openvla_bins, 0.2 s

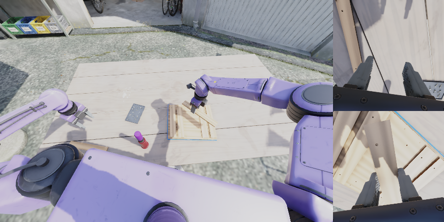R 182 -12 704, 1 55 84, 69 -61 39, 37. L -448 57 624, -1 50 86, 38 -80 47, 58. Base. Camera 1467, 0 -51 -86

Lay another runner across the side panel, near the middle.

130 130 131 131 142 152 73 128 128 128 128 128 128 157 128 128 128
